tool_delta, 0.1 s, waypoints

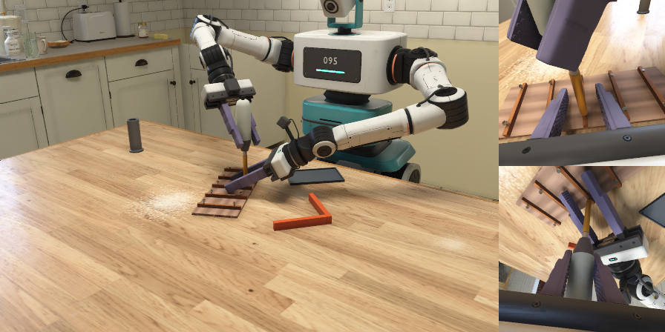R -17 371 1161, 33 70 -63, 89 0 46, 35. L -59 492 1183, -86 47 19, 22 0 97, 48. Base. Camera 1275, -1 35 94, 100 3 0

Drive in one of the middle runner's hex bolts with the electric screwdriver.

R499499501500500500465 L487501504500495500500 B500500500
